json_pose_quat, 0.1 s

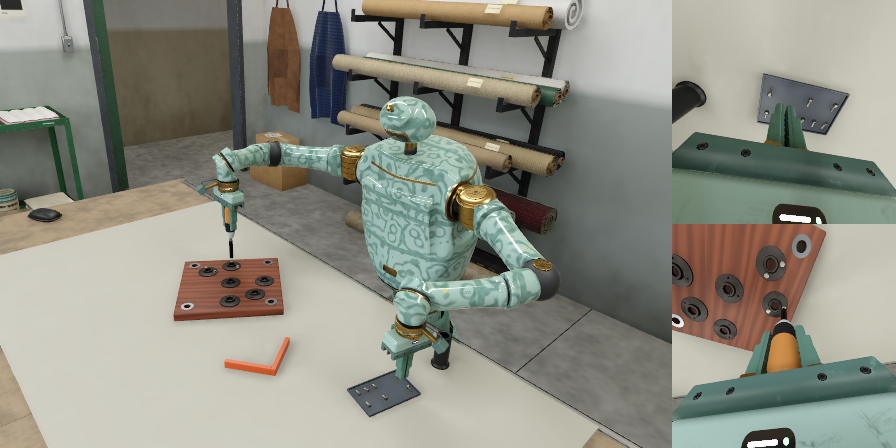R 512 -391 168, 1 0 -100, 1 -100 0, 31. L 498 360 64, 0 -4 -100, 98 -18 1, 3. Base. Camera 1249 939 863, -61 -68 -42, -75 66 4
{"right": {"position": [0.512, -0.391, 0.168], "rotation": [0.002, -1.000, -0.004, -0.004], "gripper": 0.031}, "left": {"position": [0.498, 0.360, 0.064], "rotation": [0.015, 0.767, 0.641, -0.012], "gripper": 0.003}, "base": [0.000, 0.000, 0.000]}

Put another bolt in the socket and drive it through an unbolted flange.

{"right": {"position": [0.509, -0.375, 0.195], "rotation": [0.011, -1.000, -0.004, -0.006], "gripper": 0.000}, "left": {"position": [0.491, 0.315, 0.075], "rotation": [0.061, 0.756, 0.649, -0.052], "gripper": 0.000}}
